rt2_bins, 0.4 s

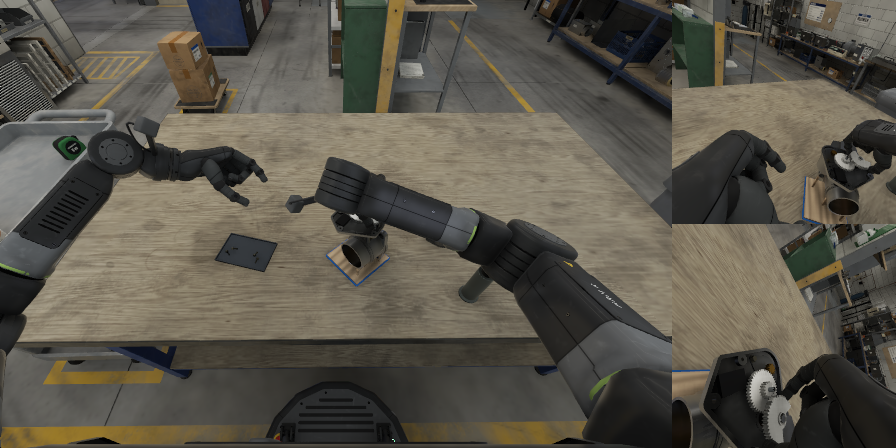R 480 -78 949, -1 -41 -91, 100 -5 1, 29, tips 15 16 124, 15 75 125, 7 45 62, -10 43 56, -22 42 51. L 486 173 1024, -26 -72 -64, -94 35 0, 37, tips 15 -11 124, 15 -83 126, 6 -44 74, -10 -40 66, -22 -39 59. Base. Head 0 50. Camera 79 2 1411, 63 0 -78, 0 -100 0

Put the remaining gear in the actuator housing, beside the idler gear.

0 128 128 122 128 128 128 219 128 128 128 128 128 128 128 128 128 128 128 128 128 128 128 128 128 128 128 128 128 157 128 128 128 128 128 128 128 128 128 128 128 128 128 128 128 128 128 128 128 128
